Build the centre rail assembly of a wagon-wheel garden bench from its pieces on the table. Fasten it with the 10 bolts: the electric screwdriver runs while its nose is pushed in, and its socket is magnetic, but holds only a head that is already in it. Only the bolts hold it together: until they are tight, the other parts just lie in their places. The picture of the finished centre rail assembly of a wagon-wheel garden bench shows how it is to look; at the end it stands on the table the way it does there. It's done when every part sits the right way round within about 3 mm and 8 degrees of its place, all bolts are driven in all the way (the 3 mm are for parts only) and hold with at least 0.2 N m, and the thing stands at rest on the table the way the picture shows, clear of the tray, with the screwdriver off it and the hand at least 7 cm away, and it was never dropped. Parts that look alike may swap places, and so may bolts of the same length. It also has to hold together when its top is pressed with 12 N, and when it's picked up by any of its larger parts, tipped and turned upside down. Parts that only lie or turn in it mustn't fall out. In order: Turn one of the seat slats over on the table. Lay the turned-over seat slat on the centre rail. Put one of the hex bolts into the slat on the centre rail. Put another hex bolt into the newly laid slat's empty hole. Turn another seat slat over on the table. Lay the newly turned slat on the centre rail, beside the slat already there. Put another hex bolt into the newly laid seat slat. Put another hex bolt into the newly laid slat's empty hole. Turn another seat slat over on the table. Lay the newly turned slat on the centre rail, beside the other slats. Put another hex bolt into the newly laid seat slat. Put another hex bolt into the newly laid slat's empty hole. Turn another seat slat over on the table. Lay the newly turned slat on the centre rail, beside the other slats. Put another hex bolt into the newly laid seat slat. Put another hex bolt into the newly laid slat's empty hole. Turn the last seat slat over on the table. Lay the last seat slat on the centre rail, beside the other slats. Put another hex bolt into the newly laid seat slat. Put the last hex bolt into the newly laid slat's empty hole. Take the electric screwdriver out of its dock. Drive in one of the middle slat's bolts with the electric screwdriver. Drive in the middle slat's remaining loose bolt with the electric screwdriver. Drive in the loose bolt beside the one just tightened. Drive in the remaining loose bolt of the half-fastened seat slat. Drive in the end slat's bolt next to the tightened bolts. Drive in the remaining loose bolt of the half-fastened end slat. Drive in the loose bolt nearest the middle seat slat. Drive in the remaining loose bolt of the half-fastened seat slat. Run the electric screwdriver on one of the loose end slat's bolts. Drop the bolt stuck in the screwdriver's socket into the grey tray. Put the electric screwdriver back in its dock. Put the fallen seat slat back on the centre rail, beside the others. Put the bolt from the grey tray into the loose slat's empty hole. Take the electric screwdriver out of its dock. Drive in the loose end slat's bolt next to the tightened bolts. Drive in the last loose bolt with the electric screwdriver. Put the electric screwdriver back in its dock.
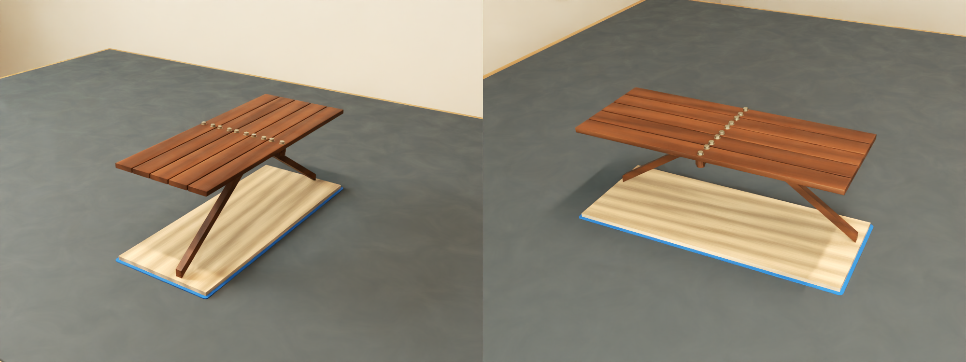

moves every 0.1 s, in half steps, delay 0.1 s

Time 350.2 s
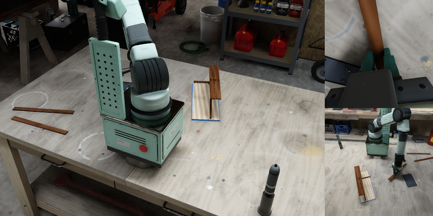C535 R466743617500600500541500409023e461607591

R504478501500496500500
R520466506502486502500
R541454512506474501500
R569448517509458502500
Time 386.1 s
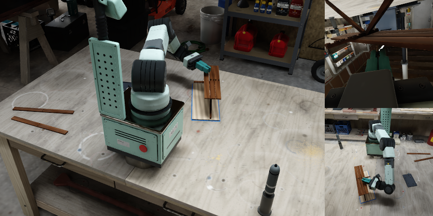C535 R553711626570513429571501570006e494650608

hold
hold
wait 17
R499502496
R498502490
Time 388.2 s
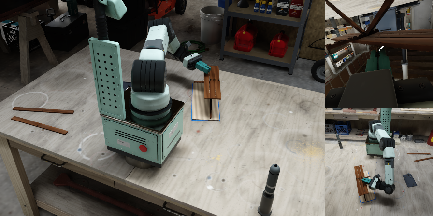C535 R553711626570513430571500570006e494650608

R496502478
R495504466
R496506460
R496504458
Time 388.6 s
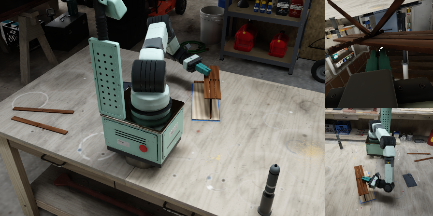C535 R552712621570513430571500571006e493647608

R498502468
R500502480
R500504490
hold
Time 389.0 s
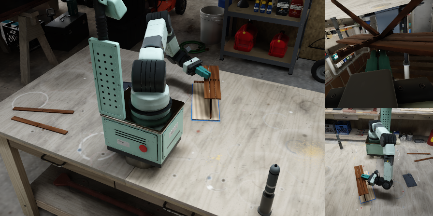C535 R552713615570513430571500570006e492642608

R500500498
hold
R500500500
hold
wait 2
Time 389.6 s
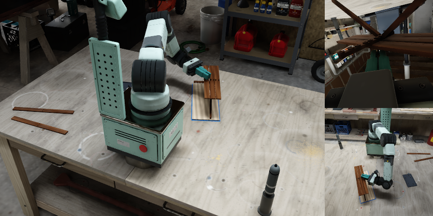C535 R552713615570513430571500570006e492642608

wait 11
R500500502501500504500
hold
hold
hold
hold
hold
R500504500
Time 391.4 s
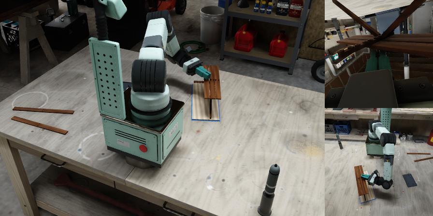C535 R552713615569515430571501570006e493641608

R500506500
hold
R500502500
R500502500
hold
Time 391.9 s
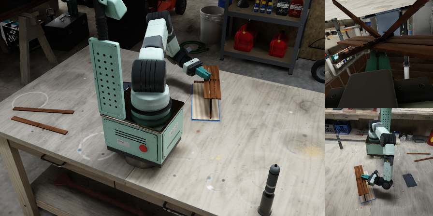C535 R552714615569515430571501570006e493642608

R500502500
R500504500
R500504500
R500504500
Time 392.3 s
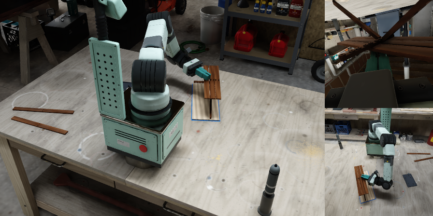C535 R552714615569515430571501570006e493643608

hold
R502502500500500502500
R502500500501500504500
R502498500
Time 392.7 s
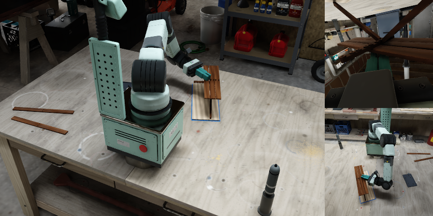C535 R552715615569515430571502570006e493643608

hold
hold
hold
R500502500
hold
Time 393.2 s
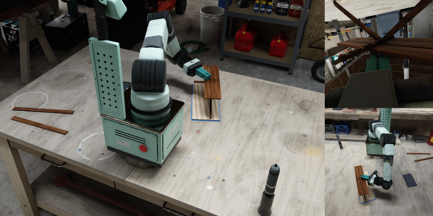C535 R552715615569516430571502570006e493642608

R500504500
R500504500
hold
R500502500
